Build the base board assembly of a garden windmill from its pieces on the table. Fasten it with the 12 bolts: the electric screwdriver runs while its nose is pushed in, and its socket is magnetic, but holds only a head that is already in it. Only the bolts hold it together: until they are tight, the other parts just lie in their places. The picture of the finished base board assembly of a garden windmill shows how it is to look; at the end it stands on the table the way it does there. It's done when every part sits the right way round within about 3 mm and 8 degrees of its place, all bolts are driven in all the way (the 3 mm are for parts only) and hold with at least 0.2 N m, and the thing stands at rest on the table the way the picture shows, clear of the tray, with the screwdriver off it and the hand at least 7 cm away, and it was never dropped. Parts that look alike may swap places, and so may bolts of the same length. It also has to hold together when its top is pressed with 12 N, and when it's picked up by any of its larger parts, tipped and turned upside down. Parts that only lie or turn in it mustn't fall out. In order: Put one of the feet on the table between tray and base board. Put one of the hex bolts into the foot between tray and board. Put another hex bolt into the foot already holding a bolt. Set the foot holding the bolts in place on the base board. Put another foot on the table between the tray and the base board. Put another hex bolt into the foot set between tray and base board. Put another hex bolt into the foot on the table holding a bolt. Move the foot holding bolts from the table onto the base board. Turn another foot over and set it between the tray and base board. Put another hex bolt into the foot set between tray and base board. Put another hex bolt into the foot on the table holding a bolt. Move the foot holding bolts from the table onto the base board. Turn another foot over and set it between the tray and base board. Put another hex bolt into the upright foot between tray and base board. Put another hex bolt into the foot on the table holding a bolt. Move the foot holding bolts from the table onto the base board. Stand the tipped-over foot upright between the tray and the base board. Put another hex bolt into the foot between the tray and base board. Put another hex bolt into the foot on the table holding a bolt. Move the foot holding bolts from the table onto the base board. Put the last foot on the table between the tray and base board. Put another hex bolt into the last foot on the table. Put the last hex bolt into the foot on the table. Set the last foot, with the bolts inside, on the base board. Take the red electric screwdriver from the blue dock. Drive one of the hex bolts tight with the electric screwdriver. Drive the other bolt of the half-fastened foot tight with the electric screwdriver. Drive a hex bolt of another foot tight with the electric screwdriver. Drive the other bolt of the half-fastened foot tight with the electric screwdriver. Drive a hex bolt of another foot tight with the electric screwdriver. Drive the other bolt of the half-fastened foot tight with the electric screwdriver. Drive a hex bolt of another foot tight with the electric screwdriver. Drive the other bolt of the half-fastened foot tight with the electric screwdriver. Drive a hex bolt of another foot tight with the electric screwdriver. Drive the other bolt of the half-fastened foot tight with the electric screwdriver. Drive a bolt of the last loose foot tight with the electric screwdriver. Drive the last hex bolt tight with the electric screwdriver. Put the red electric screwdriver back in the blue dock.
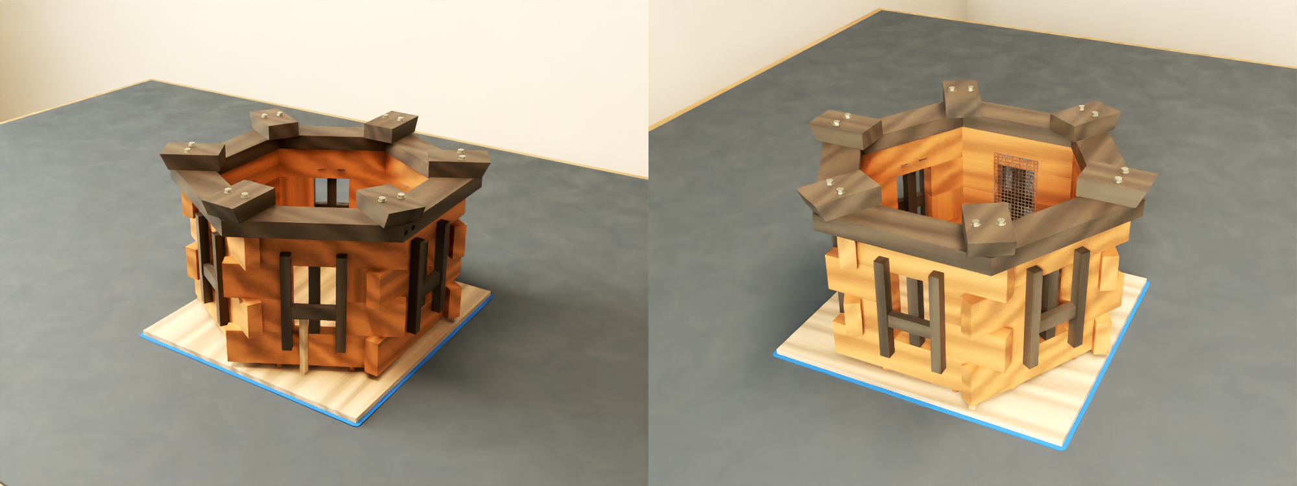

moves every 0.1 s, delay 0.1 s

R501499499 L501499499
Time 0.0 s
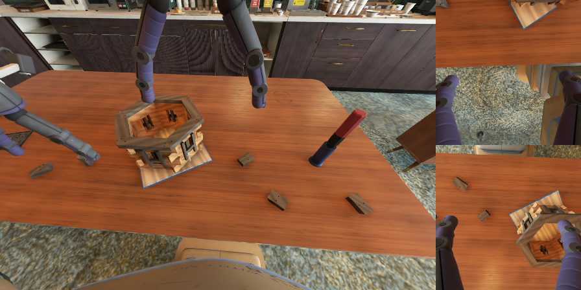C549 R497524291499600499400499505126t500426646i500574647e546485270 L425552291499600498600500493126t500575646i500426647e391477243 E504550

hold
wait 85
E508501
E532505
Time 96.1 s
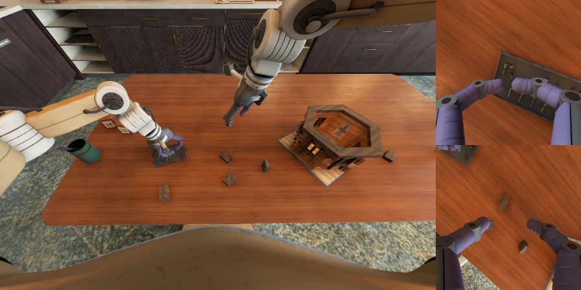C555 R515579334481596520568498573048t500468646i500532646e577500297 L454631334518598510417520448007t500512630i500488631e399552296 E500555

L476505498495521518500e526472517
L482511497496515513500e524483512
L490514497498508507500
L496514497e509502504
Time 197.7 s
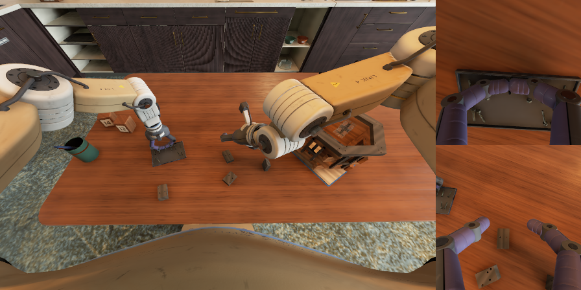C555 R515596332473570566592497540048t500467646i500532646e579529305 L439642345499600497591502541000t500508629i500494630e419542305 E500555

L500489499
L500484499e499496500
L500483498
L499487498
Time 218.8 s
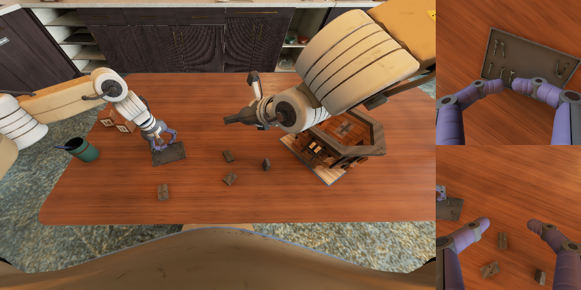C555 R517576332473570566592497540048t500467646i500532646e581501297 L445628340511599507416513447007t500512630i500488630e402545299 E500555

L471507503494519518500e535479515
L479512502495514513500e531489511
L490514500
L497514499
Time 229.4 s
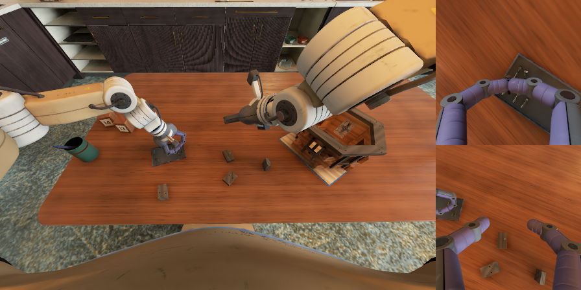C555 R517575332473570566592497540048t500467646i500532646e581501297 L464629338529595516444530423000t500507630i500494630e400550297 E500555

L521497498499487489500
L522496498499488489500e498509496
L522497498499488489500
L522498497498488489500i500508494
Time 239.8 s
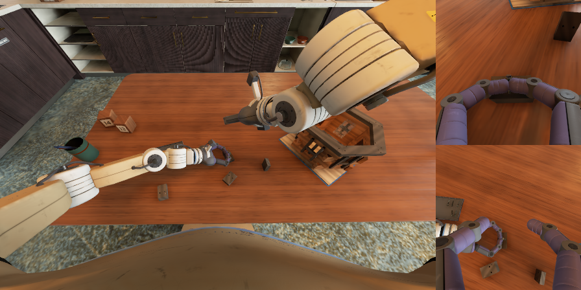C555 R517576332473570566592497540048t500467646i500532646e581501297 L513636334581546537541500409000t500507630i500495628e410588279 E500555

L499500499505500488500
L499501499506500486500
L498502498507500486500t500496497i500507496
L498502498506500489500t500497498i500505497
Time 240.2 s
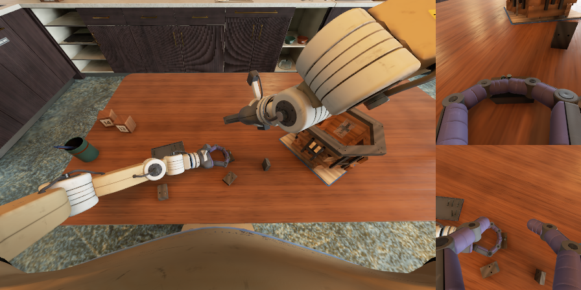C555 R517576332473570566592497540048t500467646i500532646e581501297 L512637334588526539541499409000t500506629i500496630e411593274 E500555

Lt500502499i500499499
L500499499501499498500t500508501i500492501
Lt500510501i500489501
hold
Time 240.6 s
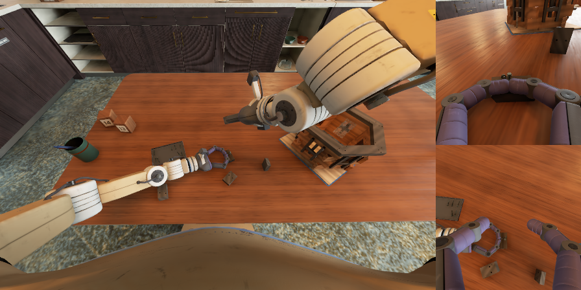C555 R517576332473570566592497540048t500467646i500532646e581501297 L512637334589520541541500409002t500511630i500492630e413595272 E500555

hold
hold
hold
L499498499
L497497498
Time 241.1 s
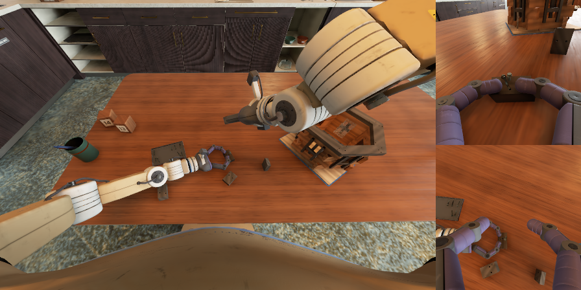C555 R517576332473570566592497540048t500467646i500532646e581501297 L512637334589520541542500409015t500516630i500485630e413595272 E500555

R500499498500501501500 L495495497
R500500498498503504500 L494491496
R498501498496506509500 L492486496
R497503497493510516500 L492480497
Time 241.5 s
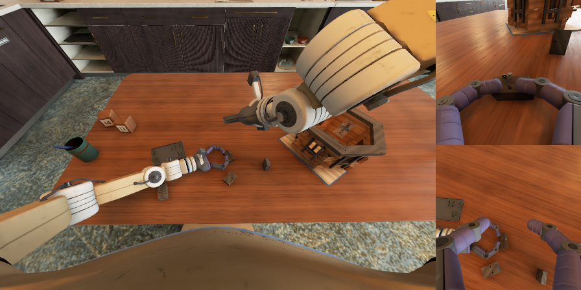C555 R517576332473570565593502537048t500467646i500532646e582502297 L510635333589520541542500409015t500516630i500485630e409594271 E500555

R495505496490514521500 L490476498499501501500
R494507495488516524500 L487474499498501504500
R494507495487517524500 L483475500498500506500e475480508
R494507495486517524500 L480475500497500507500
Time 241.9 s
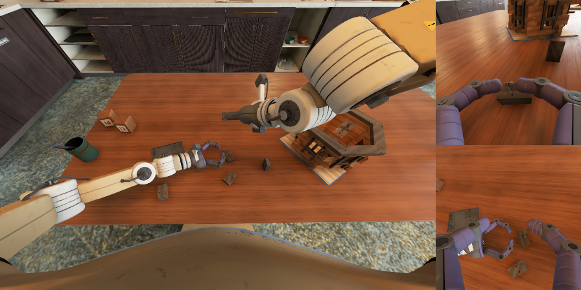C555 R515579331464570562593534515048t500467646i500532646e588509299 L505626333588524540541500409015t500516630i500485630e399588272 E500555

R494507495486517524500 L479475499497500506500
R494507495485517524500 L478475498497501506500
R494507494484517524500 L478475498497501506500
R495506496484517523500 L479475498497501507500
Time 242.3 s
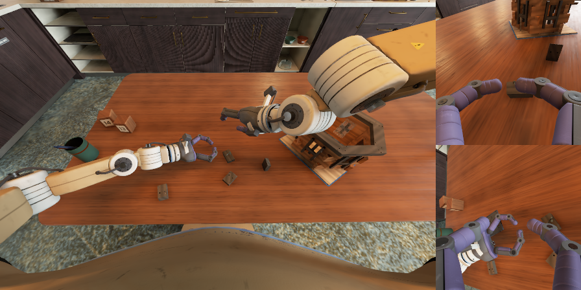C555 R513583330455569557576563483048t500467646i500532646e595518300 L496616333586534539542500409015t500516630i500485630e389579274 E500555

R496505496484518522500e514519499 L480475498497500507500
R496505496484518521500 L481475499497500507500
R496505496484519522500 L480475499497500507500
R497506496483518522500 L481477500497501506500
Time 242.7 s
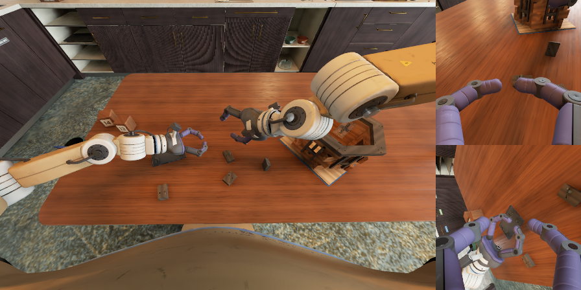C555 R511586329448567553545574451048t500467646i500532646e600526300 L487607332582544538542500409015t500516630i500485630e382569275 E500555

R497505497483518522500 L483480500497501505500
R496505497482518521500 L486483500498500504500
R497505498482517520500 L490487500499500503500
R497506498482517520500 L493491500499501503500
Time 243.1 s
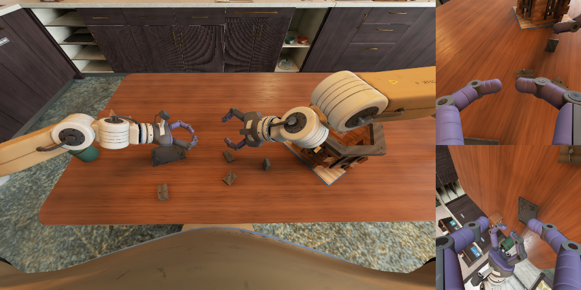C555 R510590327442563552506566425048t500467646i500532646e604535298 L480600333578550536542500409015t500516630i500485630e378562275 E500555

R498506498482518520500e509519495 L497494499
R498505497482519520500
R498504498481519520500
R498504498481519520500
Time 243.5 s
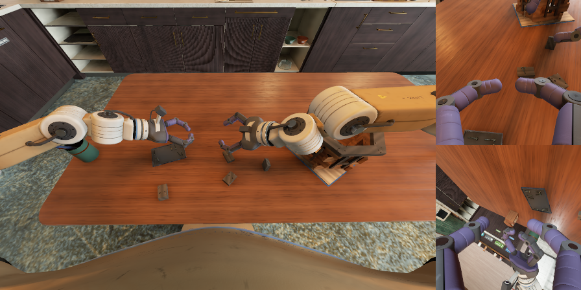C555 R509593327438560551469541414048t500467646i500532646e607543297 L478598333578552535541500409015t500516630i500485630e378561276 E500555

R499504498481518519500
R499504498481518519500
R500504499481518520500
R500505499481518520500
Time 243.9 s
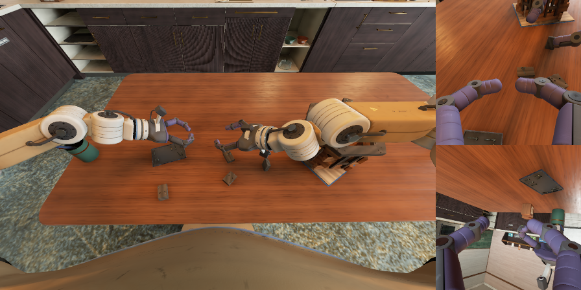C555 R508596326436557552440505420048t500467646i500532646e609550294 L478598333578552535541500409015t500516630i500485630e378561276 E500555

R500505499481518519500
R500506499481519518500e500512496
R500506500481519518500
R500506500481519518500
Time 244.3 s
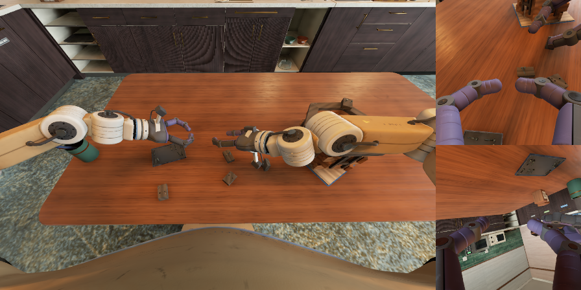C555 R507599325435554554425467443048t500467646i500532646e609556292 L478598333578552535541500409015t500516630i500485630e378561276 E500555

R501506500481520518500
R501506499481520518500
R502506499481519518500
R502506500481519519500
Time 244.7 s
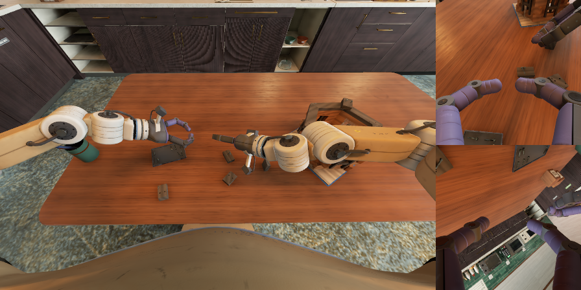C555 R507602325437553557426436479048t500467646i500532646e609562290 L478598333578552535541500409015t500516630i500485630e378561276 E500555

R502506500481520519500
R502507499481520518500
R503508499482520518500
R503509499482520517500e498512495
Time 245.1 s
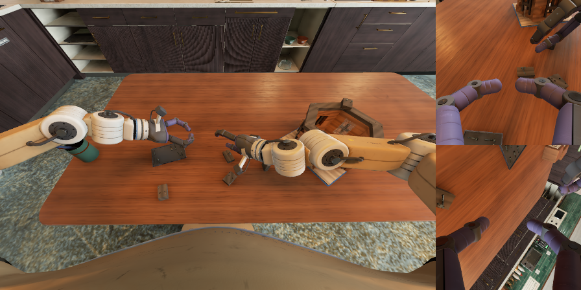C555 R507604326440553560446418518048t500467646i500532646e609569286 L478598333578552535541500409015t500516630i500485630e378561276 E500555

R504509500482521517500
R504509499482521517500
R505509499483521517500
R505508499483522518500
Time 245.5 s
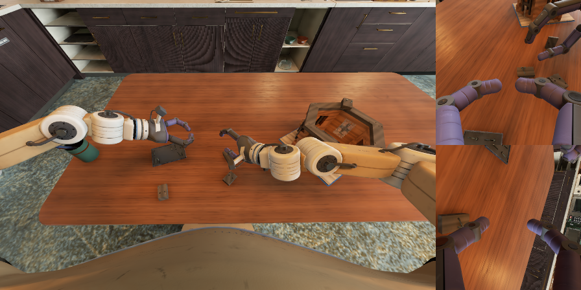C555 R508608326445555563477417551048t500467646i500532646e607574284 L478598333578552535541500409015t500516630i500485630e378561276 E500555

R504508498483522518500e495513493
R503507498484522518500
R504508499484522518500
R506509499484523517500
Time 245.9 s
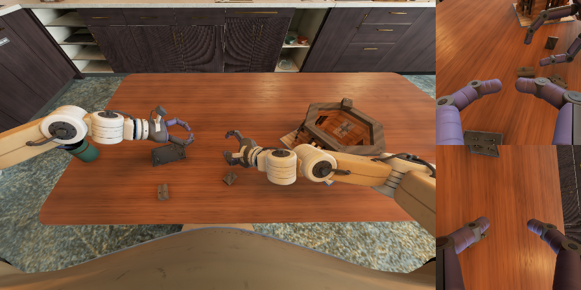C555 R509611327451557566517432571048t500467646i500532646e605580280 L478598333578552535541500409015t500516630i500485630e378561276 E500555

R506510499483523516500e489518490
R506511498483524515500
R506512498484524516500
R505511498485525516500
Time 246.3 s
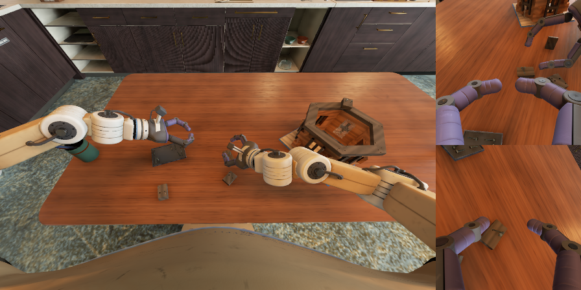C555 R512616327460563567555458572048t500467646i500532646e601589274 L478598333578552535541500409015t500516630i500485630e378561276 E500555

R505511498486526516500
R505511497487525515500
R505514497488523514500
R504518497491518510500e500500499
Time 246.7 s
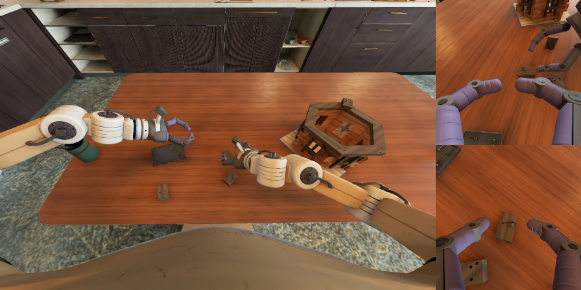C555 R514621327469568566584487553048t500467646i500532646e596596267 L478598333578552535541500409015t500516630i500485630e378561276 E500555

R504520498495512506500e506493507
R505518499e507493507
R504513499e505497503
hold
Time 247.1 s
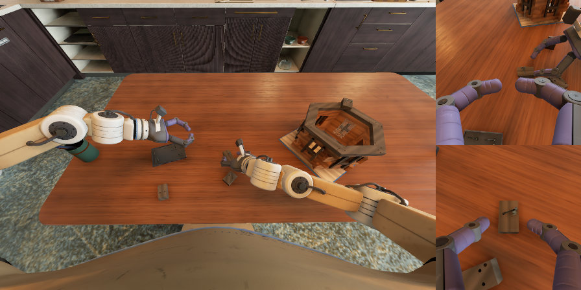C555 R516629327473571565591497541048t500467646i500532646e598593269 L478598333578552535541500409015t500516630i500485630e378561276 E500555

hold
R500499499
hold
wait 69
R501496498502497500500
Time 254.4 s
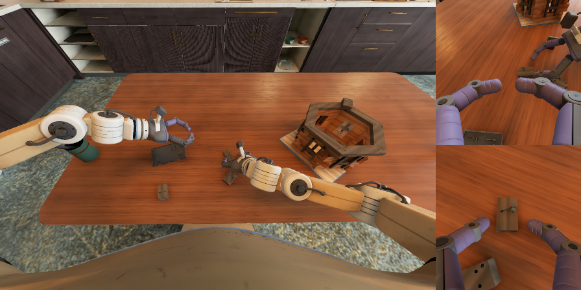C555 R516630327473570566591497541048t500467646i500532646e598593269 L478598333578552535541500409015t500516630i500485630e378561276 E500555

R502493498504492499500
R504487499508485497500
R506483499511479495500
R508479499515475494500
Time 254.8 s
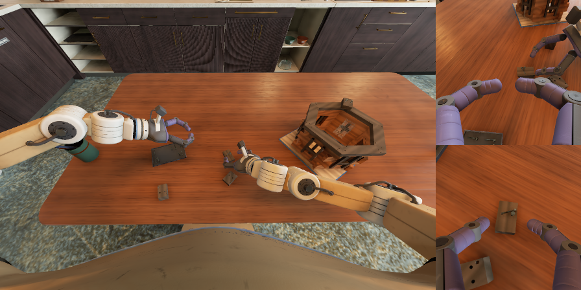C555 R517625327463565566581488557048t500467646i500532646e605590269 L478598333578552535541500409015t500516630i500485630e378561276 E500555

R509478499517473494500
R511478499515472492500
R513478498513472489500
R515479497511472487500
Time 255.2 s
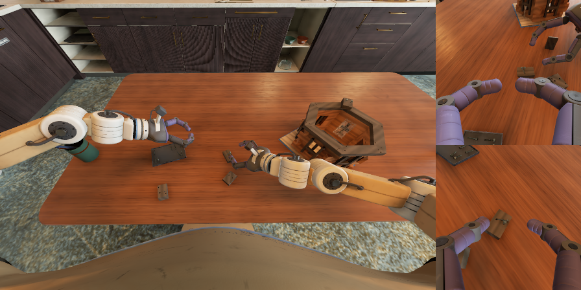C555 R521616326445557561552465578048t500467646i500532646e618579270 L478598333578552535541500409015t500516630i500485630e378561276 E500555

R517480496510472486500
R521480495508473484500
R526480494506474481500
R530480494504476479500
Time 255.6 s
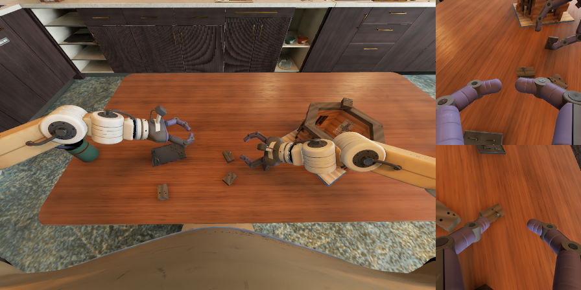C555 R529609323438563546509447585048t500467646i500532646e626563273 L478598333578552535541500409015t500516630i500485630e378561276 E500555

R534479494502477478500
R539478493499480476500
R543477493497485475500e498457516
R546475493494489475500e496453515
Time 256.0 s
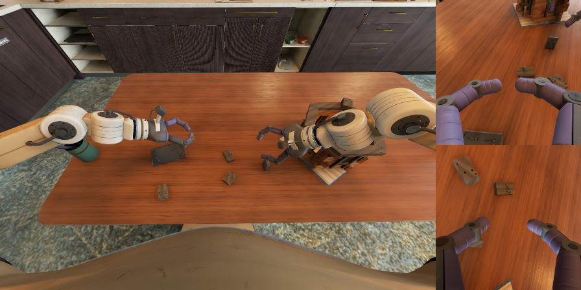C555 R544601319450581530469450581049t500467646i500532646e628547278 L478598333578552535541500409015t500516630i500485630e378561276 E500555

R546474492493492476500e494450512
R545473491492496478500e494449508 Le500498501
R545471490491499480500e493450503
R546470488489503482500e493450497
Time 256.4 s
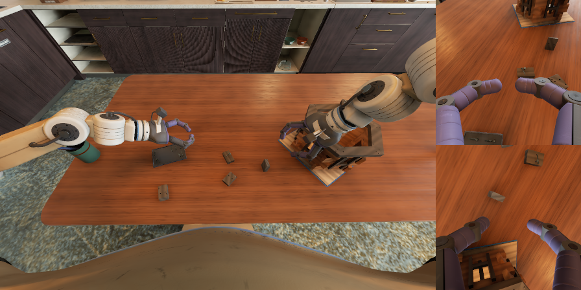C555 R564592315475595518450471582049t500467646i500532646e628527279 L478599333578552535541500409015t500516630i500485630e378560276 E500555

R543467489489506484500
R540470487489508486500
R534473487490508489500
R525479489492506492500
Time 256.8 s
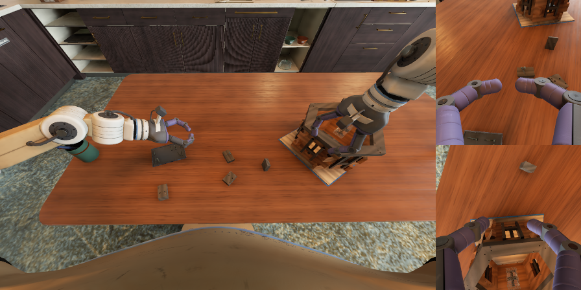C555 R580581310493600505454493589049t500467646i500532646e626509274 L478598333578552535541500409015t500516630i500485630e378560276 E500555

R517485492495505494500
R509492496
hold
hold
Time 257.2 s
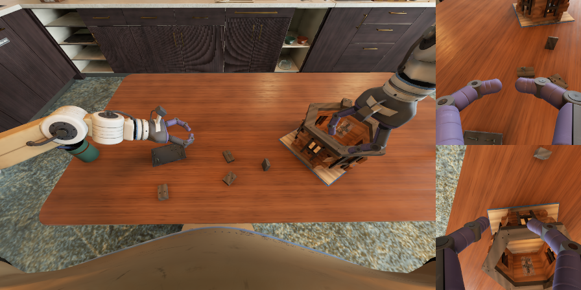C555 R585577308498600501458499591049t500467646i500532646e624503272 L478598333578552535541500409015t500516630i500485630e378560276 E500555

hold
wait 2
B500500497
B498499485
B496497469
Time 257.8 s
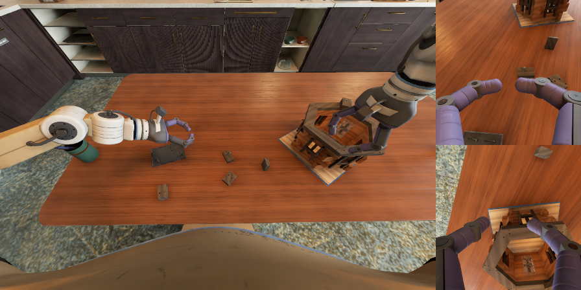C555 R585577308499600500458499591049t500467646i500532646e624503273 L479598333578552535541500409015t500516630i500485630e377560274 E500555

R501499498500500500500 B494495453
B492495441
B491494433
B490494431
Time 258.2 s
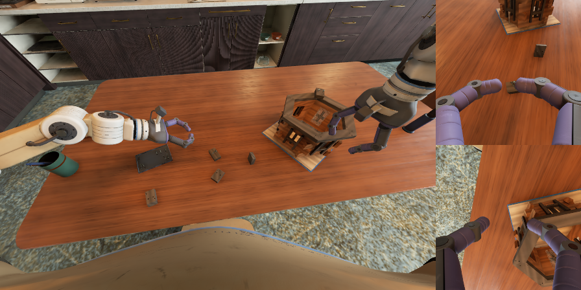C555 R585577308499600500458499591049t500467646i500532646e624503272 L478598333578552535541500409015t500516630i500485630e377560276 E500555

B491494434
B493495444
B494496457
B496498475
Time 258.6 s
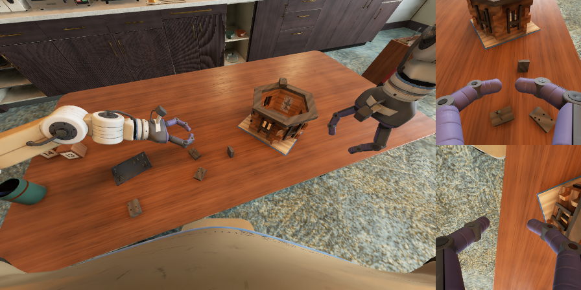C555 R585577308499600500458499591049t500467646i500532646e624503272 L478598333578552535541500409015t500516630i500485630e377560276 E500555

hold
R498498499
hold
hold
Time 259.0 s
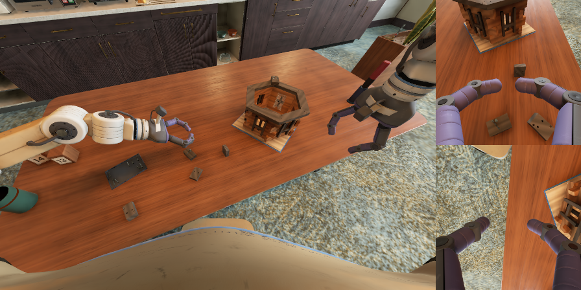C555 R585577308499600500458499591049t500467646i500532646e624503272 L478598333578552535541500409015t500516630i500485630e378560276 E500555

hold
hold
hold
hold
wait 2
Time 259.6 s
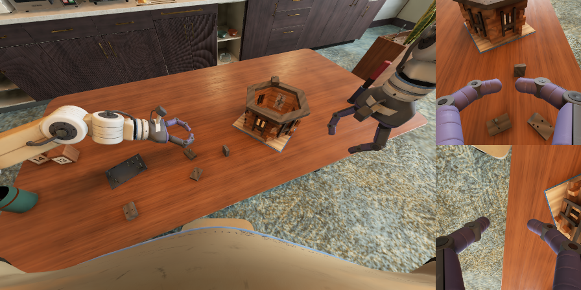C555 R585577308499600500458499591049t500467646i500532646e624502272 L478598333578552535541500409015t500516630i500485630e378560276 E500555

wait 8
L500499499503502502500
L500500499507505505500
L499501499511508508500
L498501500514511511500
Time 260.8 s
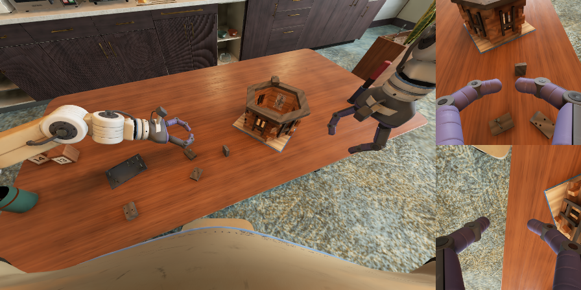C555 R585577308499600500458499591049t500467646i500532646e624502272 L478599333577553535537508407015t500516630i500485630e378560277 E500555

L498502500518514513500
L498503500520516515500
L498504499522518517500
L498503500522520517500t500499500i500501500
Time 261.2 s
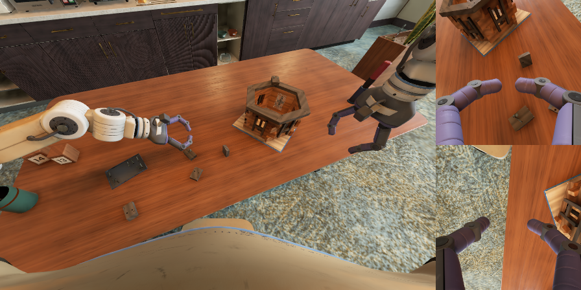C555 R585577308499600500458499591049t500467646i500532646e624502272 L478600333573559534513537408015t500516630i500485630e379557280 E500555

L499504500521520516500
L499503500521521516500
L498503500521521516500
L498504500520521516500
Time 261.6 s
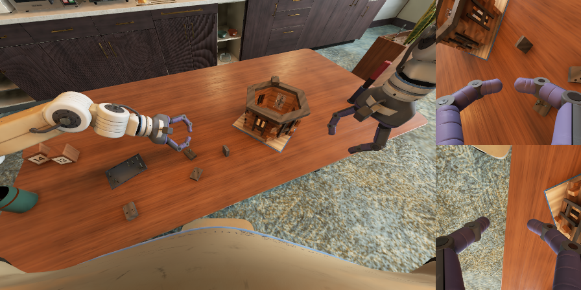C555 R585577308499600500458499591049t500467646i500532646e624502272 L477602334569565532476562425013t500515630i500485630e381554283 E500555

L498504500520522516500
L498503500519522515500e507488511
L498503499518523515500
L498504500518524515500t500499500
